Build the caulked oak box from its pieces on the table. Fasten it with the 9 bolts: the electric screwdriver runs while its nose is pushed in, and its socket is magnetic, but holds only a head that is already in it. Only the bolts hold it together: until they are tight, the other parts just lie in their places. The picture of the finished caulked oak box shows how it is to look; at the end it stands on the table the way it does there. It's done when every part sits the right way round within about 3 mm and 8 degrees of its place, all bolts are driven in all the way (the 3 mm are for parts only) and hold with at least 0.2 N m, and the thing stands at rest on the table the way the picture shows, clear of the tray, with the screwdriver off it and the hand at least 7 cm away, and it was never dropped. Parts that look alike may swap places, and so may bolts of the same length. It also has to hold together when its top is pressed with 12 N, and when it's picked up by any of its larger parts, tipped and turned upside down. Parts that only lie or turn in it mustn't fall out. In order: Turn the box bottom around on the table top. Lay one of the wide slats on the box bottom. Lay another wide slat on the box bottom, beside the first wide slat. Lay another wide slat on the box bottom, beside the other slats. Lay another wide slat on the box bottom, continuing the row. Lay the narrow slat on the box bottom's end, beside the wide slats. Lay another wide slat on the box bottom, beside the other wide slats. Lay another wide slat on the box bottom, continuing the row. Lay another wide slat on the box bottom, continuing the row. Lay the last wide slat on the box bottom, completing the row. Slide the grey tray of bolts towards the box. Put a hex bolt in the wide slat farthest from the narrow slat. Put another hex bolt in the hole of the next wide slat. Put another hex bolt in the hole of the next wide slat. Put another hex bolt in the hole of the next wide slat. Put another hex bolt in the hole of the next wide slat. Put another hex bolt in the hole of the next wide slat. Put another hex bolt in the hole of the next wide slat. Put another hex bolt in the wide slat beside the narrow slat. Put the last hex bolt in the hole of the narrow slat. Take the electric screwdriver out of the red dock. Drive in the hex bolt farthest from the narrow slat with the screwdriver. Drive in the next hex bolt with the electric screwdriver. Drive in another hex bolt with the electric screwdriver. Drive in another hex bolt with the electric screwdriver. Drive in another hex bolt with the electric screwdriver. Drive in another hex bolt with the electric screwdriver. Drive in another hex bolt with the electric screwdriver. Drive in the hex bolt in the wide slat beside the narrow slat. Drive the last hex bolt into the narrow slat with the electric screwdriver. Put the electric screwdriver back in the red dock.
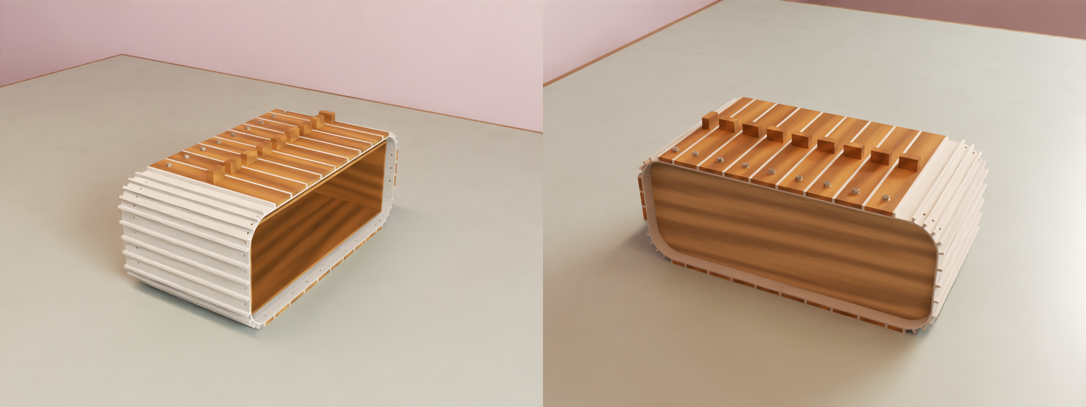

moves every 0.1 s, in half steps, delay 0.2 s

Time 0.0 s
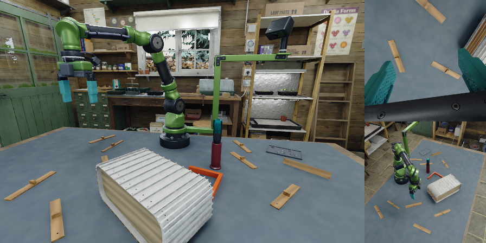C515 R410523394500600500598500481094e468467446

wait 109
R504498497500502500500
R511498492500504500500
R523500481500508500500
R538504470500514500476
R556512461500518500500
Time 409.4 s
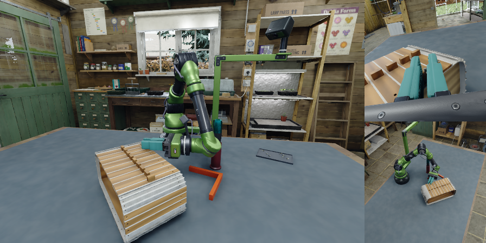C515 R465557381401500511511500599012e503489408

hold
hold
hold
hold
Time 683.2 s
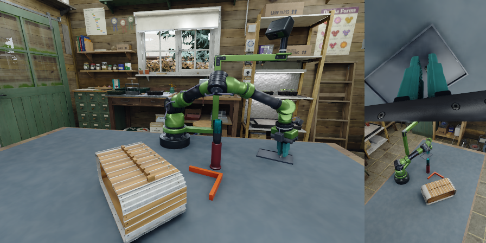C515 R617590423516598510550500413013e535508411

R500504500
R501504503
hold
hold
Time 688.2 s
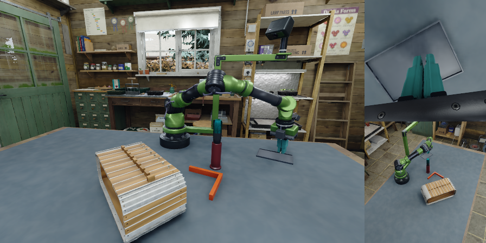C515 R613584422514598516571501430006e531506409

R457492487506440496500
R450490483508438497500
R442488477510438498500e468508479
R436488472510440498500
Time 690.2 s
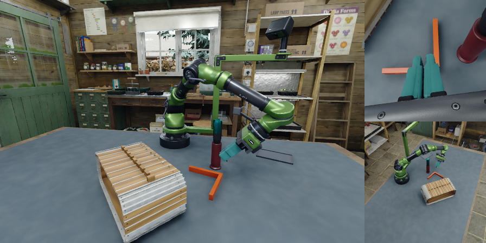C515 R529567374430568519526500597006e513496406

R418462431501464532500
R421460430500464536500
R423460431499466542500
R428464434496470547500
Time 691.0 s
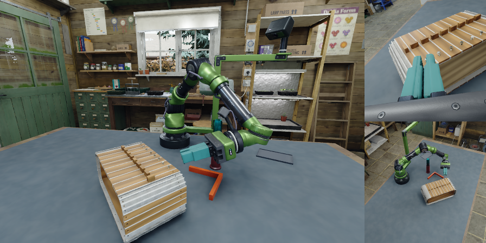C515 R496553347403515479478500598006e515495408

R488504489494494515500
R495504497499498506500
R498502499
hold
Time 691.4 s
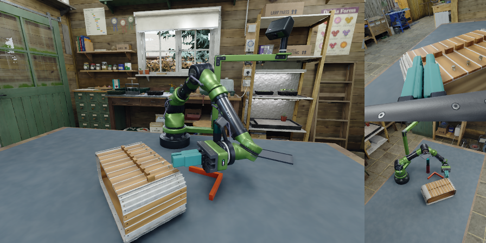C515 R492553343404500473473500596006e517499406

hold
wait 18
R501504498493500501500
R501508498486502502500
R502510501490502502500
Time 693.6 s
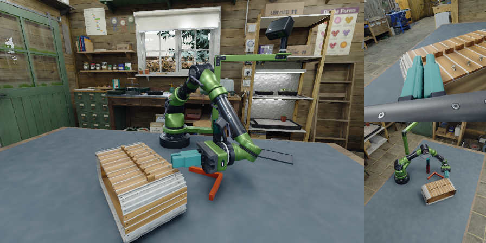C515 R492554343404500473473502596006e517500406

R500508500
R500506500
R498506499
hold
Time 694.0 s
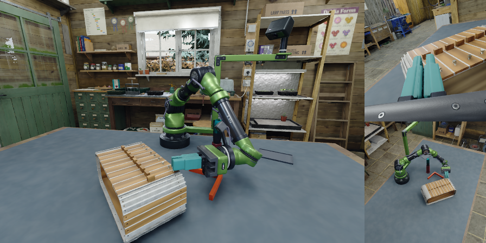C515 R493555343403498474474506596006e519502405

R499504497
hold
R503504499
R504504502
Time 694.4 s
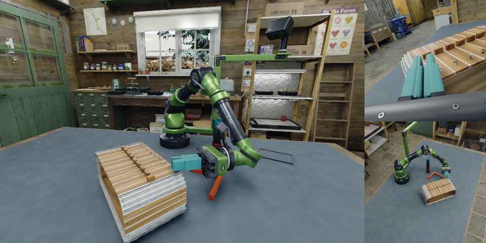C515 R493555343403497474474506596006e519502405

hold
R503504504
R500504504
R498504504
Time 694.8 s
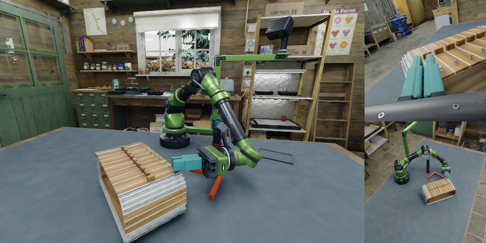C515 R493555343404497474474506596006e519502405

R496506503
R496506500
R496504500
R496504498
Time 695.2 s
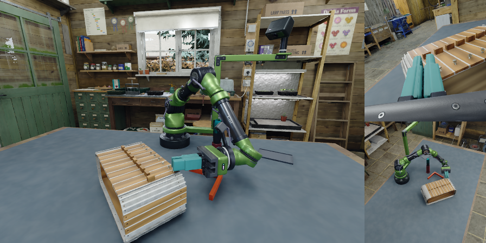C515 R493555343404497474474506596006e519502405

R500502496
R501500498
R502502501
hold
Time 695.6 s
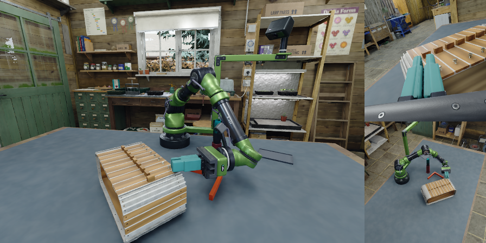C515 R492556343403498474474506596006e519502404

hold
hold
hold
hold
hold
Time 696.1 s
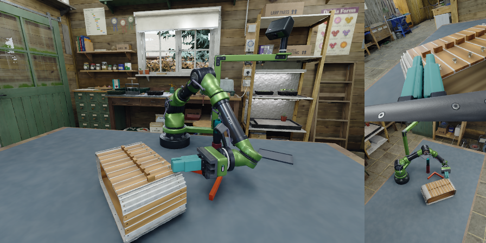C515 R493556343403498474474506596006e519503404

hold
R501502498503500499500
R499504497507500499500
R499504497510498498500
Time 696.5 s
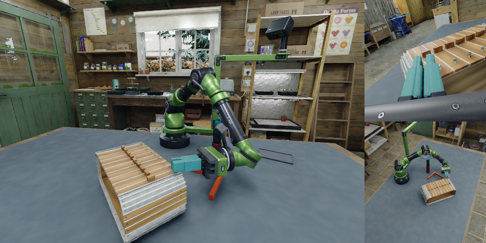C515 R493556343403498474474506596006e519503404

R501502498507498499514
R501500498503500499506
hold
hold
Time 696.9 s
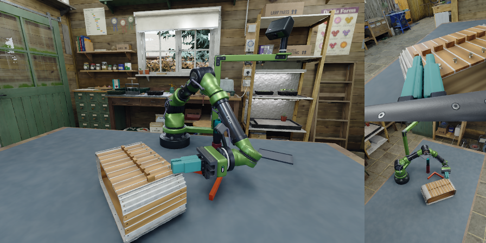C515 R492557343404500473473500596006e518502404

hold
hold
hold
hold
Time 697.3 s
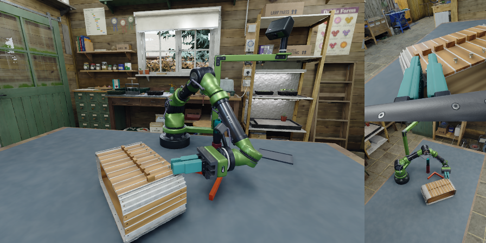C515 R493557342404500474474500596012e518502404

hold
hold
hold
hold
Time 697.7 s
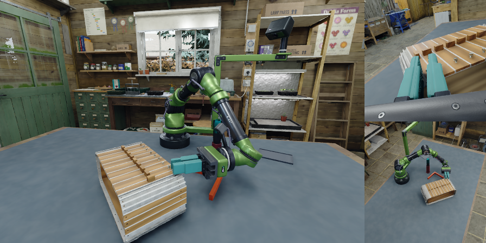C515 R493557342404500474474500596012e518502404

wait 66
R500496500
R500492500
R502486501502500496500
R504480505503502490500
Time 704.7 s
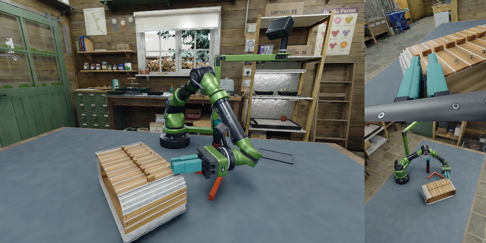C515 R492556342404500474474500596012e518502405

R511476514506508479500e477468511
R517476524507512468500
R521474533508518457500
R526474541509522448540
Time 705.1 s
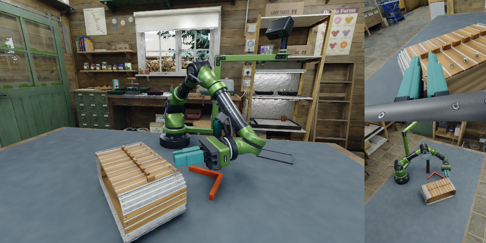C515 R495551346404517479479500598012e514494408

R533472550505526446540
R540470559502528447540
R544470568501530449540
R547470576499534450534e455458535
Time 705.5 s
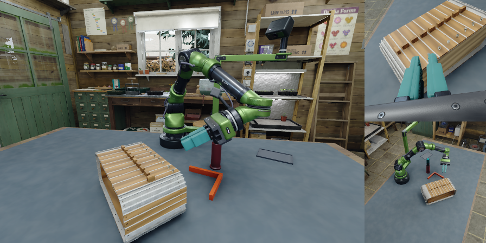C515 R502545357416554497497501600026e506484414

R549470579495538453500
R552470578492540453500
R555470577489542456500
R556472576486546461500
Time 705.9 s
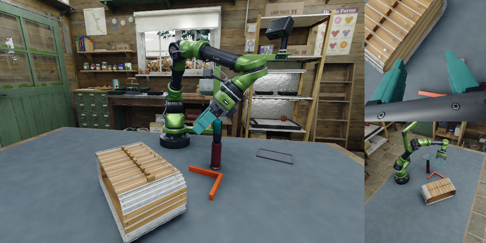C515 R513538374444581514525500597060e496474423

R554476570484548465500
R549480566482550469500
R541486559481552472500
R536492552479552476500
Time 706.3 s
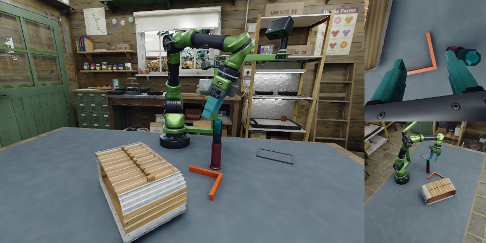C515 R525532389474595517557501582060e491466439

R530504542479552480500
R522516532480552483500
R513522522484546487500
R507522513487538491500
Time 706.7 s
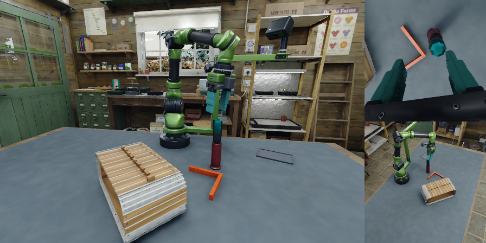C515 R532533399495600507585501553060e493461459

R504518506491526495500
R502514505495514497500
R501508503498506499500
hold
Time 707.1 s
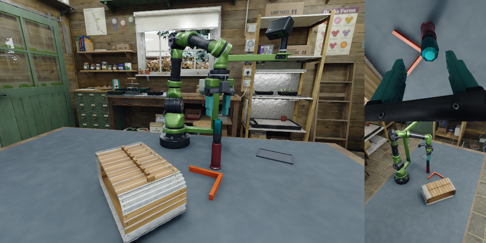C515 R533537401500600500594500534060e495461466

hold
hold
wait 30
R502502501500504500500
R504504502500508500500
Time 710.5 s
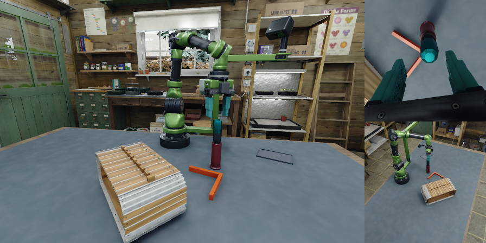C515 R533538401500600500594500533060e495461466

R505506503500514500500
R506510505500522500500
R506516505500524500500
R505522503500522500500
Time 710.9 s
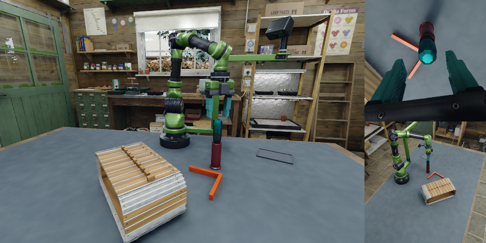C515 R534539402500600500598500522060e495461466

R504532502500514500500
R502542501498506499500
R502546501498502499500
R503546504
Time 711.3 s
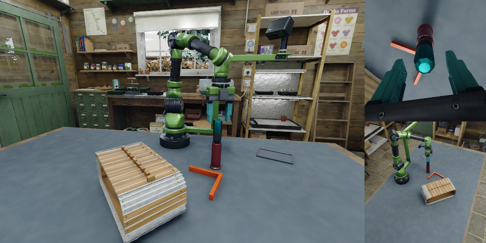C515 R535546402500600499599500511060e494461463

R501542503
R500538500
R500526500
R500516500
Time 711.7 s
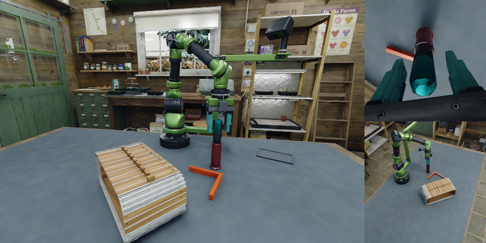C515 R535556403500600499599500511060e493461457

hold
hold
R498500499500500500460
R500500500500502500460
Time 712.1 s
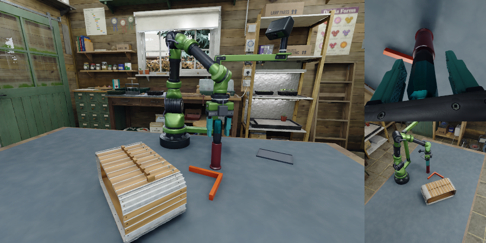C515 R535558403500600499599500511060e493461456

R500500500500502500460
hold
hold
R500500500500498500460
R500500500500498500467
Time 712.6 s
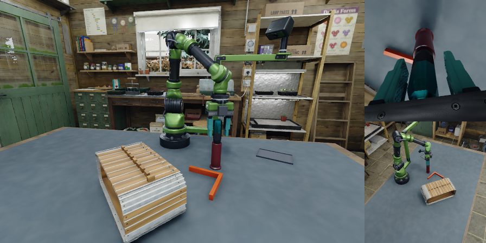C515 R535558403500600499600500510040e493461456

R504500500501500498500
hold
hold
hold
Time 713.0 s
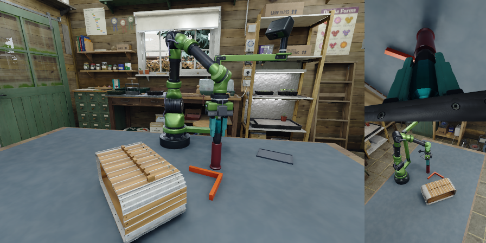C515 R534558403499600500599501510031e493461455

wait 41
R504498500
R504492500
R504482500
R502470501
R500458500
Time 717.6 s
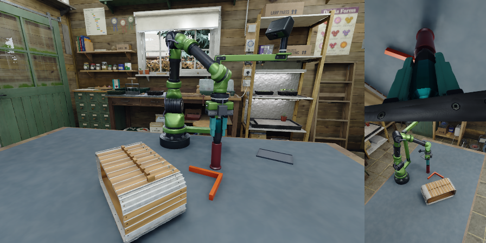C515 R535556403500600500599500510031e493461457

R498446499499500502500
R498440499
R499438497
R499438497
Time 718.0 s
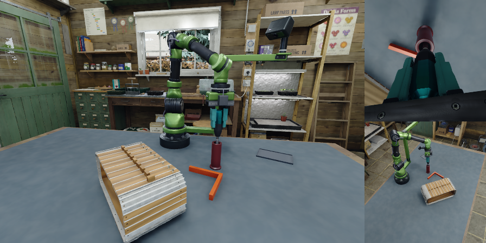C515 R535545403500600499599500510031e495461464

R497438496500502500500
R492440494500506500500
R485446490500518500500
R473456482500530500500
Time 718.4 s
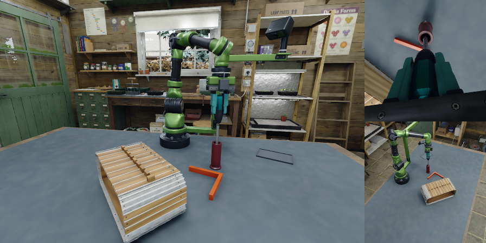C515 R534531402500600499600500508031e496461468

R455468475500540500500
R432478470500548500500
R416484466500552500500
R406488465500550500500
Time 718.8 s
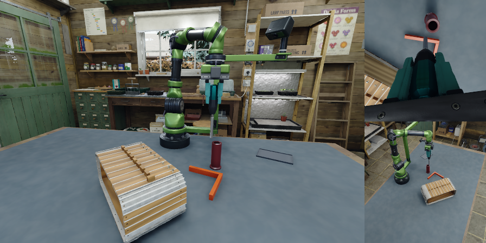C515 R524524397500600500598500478031e496461469

R401490470502544501500
R403490475501542503500
R405492479499542502500
R406494481499542502500
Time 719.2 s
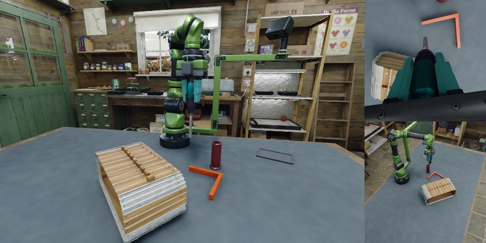C515 R502522390499600501584501445031e494461467

R403494488500542500500
R400496494500544500500
R403500496499548502500
R413504498499548502500
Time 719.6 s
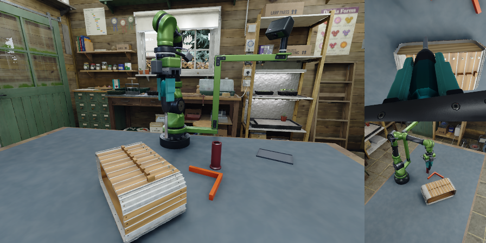C515 R481521387500600500561501421031e491461464

R430508500500546500500
R448510500500540500500
R468508501500528500500
R486506502500516500500
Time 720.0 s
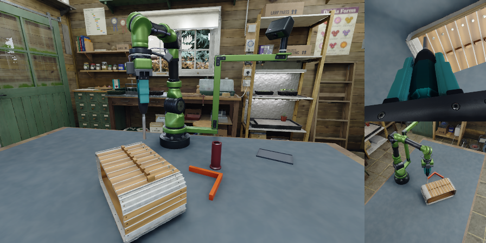C515 R464523387500600501530501405031e488461461

R496504500500508500500
hold
hold
hold
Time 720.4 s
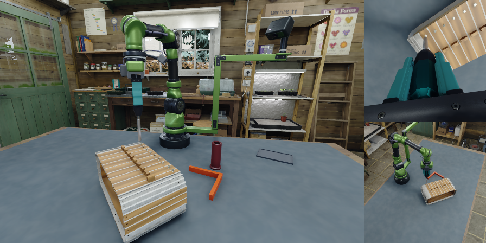C515 R462524387500600501522501403031e487461460

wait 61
R500500500
R502506501498500499500
R502508501497500496500
R500506500
R500506500
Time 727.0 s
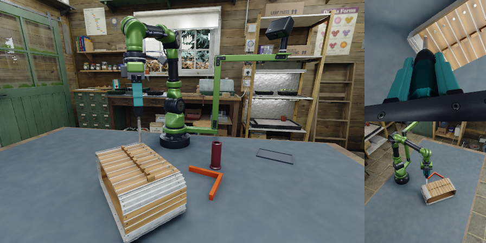C515 R463525387501600500522499403031e488461461

R500506500
R500504500
R500504500
R500508500
